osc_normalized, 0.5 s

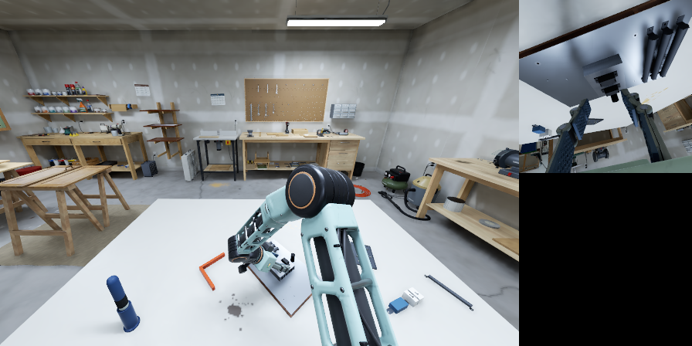R 552 49 98, 44 -54 -71, 80 59 5, 60. Base. Camera 13 135 719, 93 0 -37, 0 -100 0

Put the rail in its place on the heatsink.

[-0.093, -0.510, 0.063, 0.340, -0.112, -0.354, 0.11, 0.000, 0.000, 0.000]
